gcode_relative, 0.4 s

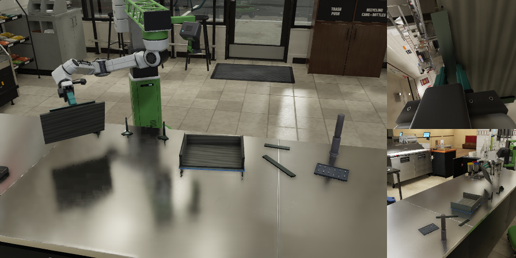R 576 -471 284, 89 17 -42, -42 -7 -91, 25. Base. Camera 2275 -426 965, -85 28 -45, 32 95 -1

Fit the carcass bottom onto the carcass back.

G91 G1 X53.2 Y55.3 Z24.6 A0.2 B0.0 C-2.0 S0.0
